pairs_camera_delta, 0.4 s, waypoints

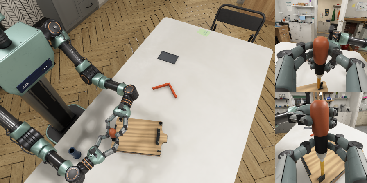R -121 232 906, 67 -62 42, 75 52 -42, 22, tips 0 -20 144, 12 19 146, -12 19 146. L -119 197 872, -36 81 -47, -93 -28 24, 27, tips 0 21 145, 12 -23 146, -12 -23 146. Base. Camera 1088, -5 -56 -83

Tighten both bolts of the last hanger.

R: position x=+0 y=+2 z=+3 rotation rx=+0.2 ry=+0.1 rz=-0.1 grip=-15 thumb thumb_x=+0 thumb_y=+30 thumb_z=-16 index index_x=+0 index_y=-26 index_z=-11 middle middle_x=+0 middle_y=-26 middle_z=-11 | L: position x=+0 y=+2 z=+3 rotation rx=-0.1 ry=+0.0 rz=+0.0 grip=-15 thumb thumb_x=+0 thumb_y=-32 thumb_z=-17 index index_x=+0 index_y=+26 index_z=-10 middle middle_x=+0 middle_y=+27 middle_z=-11 | base forward=+0 left=+0 turn_left=+0.0
